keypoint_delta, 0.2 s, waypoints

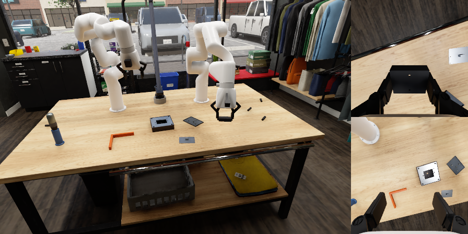R -249 305 1138, 5 97 23, 100 -3 -8, 89. L 244 490 955, -4 97 -25, -99 0 15, 63. Camera 629, -2 45 89, 100 4 0

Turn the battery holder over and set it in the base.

R500509484512491537509492513 L480480502496490482474490467
